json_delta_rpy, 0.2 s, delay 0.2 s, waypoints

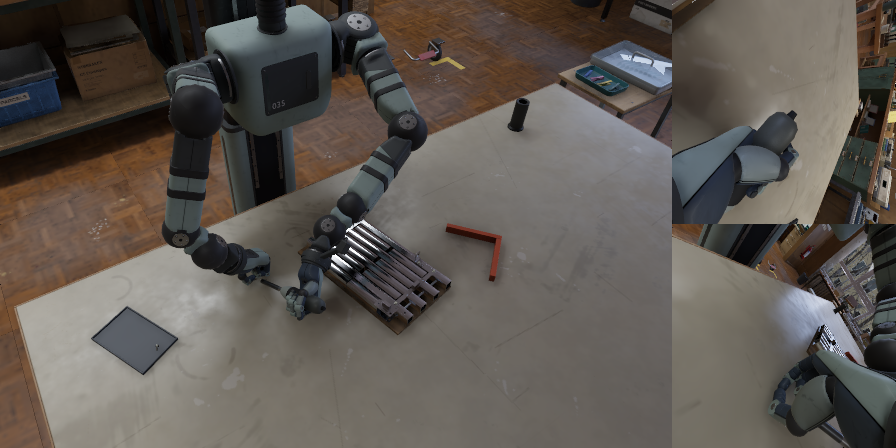R 375 -248 -2, 6 1 -100, -26 97 0, 0, tips 15 33 90, 16 44 91, 6 37 53, -8 36 48. L 539 -252 71, 30 -93 20, -45 5 89, 0, tips 31 -55 85, 16 -28 62, 5 -27 61, -7 -24 56. Base. Camera 1101 -506 939, -59 38 -71, 54 84 1

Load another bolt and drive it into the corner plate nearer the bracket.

{"right": {"position": {"x": 0.0, "y": 0.0, "z": 0.1}, "thumb": {"thumb_x": -0.7, "thumb_y": 2.2, "thumb_z": -0.7}, "index": {"index_x": 1.1, "index_y": -5.0, "index_z": -3.9}, "middle": {"middle_x": 0.0, "middle_y": 0.0, "middle_z": -0.1}, "ring": {"ring_x": 0.0, "ring_y": -1.7, "ring_z": 1.2}}, "left": {"position": {"x": -16.8, "y": -5.4, "z": -6.1}, "rotation": {"roll": 0.2, "pitch": 0.2, "yaw": 0.0}, "thumb": {"thumb_x": -2.0, "thumb_y": -5.6, "thumb_z": -3.1}, "index": {"index_x": 1.6, "index_y": -8.0, "index_z": -17.8}, "middle": {"middle_x": 0.5, "middle_y": -9.9, "middle_z": -13.2}, "ring": {"ring_x": -0.9, "ring_y": -12.1, "ring_z": -11.1}}, "base": {"forward": 0.0, "left": -0.3, "turn_left": 0.0}}
